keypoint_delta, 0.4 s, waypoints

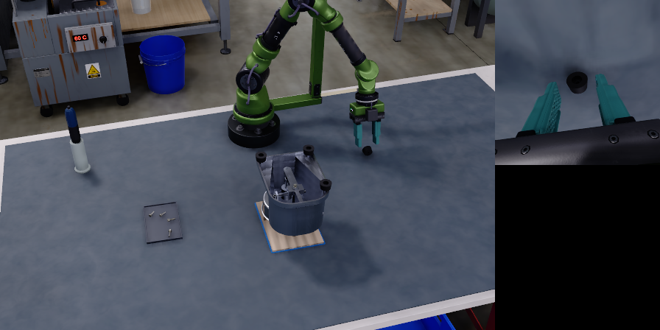R 351 1165 1585, 6 96 -27, 97 0 23, 46. Camera 1209, -1 62 78, 100 2 0

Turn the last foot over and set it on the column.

R499522498506501502497500499
